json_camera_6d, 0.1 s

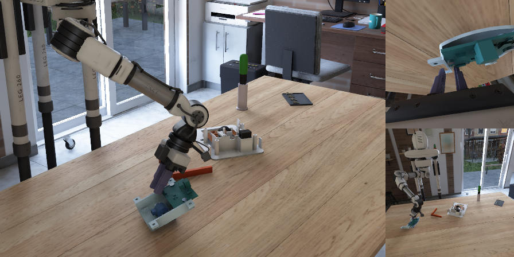R -97 158 1501, -45 88 14, 39 34 -86, 22. Base. Camera 779, 0 -93 -37
{"arm": {"position": [-0.097, 0.158, 1.501], "rotation": [0.801, 0.332, 0.498, 0.390, 0.341, -0.855], "gripper": 0.022}, "base": [0.000, 0.000, 0.000]}

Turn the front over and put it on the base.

{"arm": {"position": [-0.102, 0.168, 1.503], "rotation": [0.802, 0.330, 0.497, 0.390, 0.341, -0.855], "gripper": 0.022}, "base": [0.000, 0.000, 0.000]}
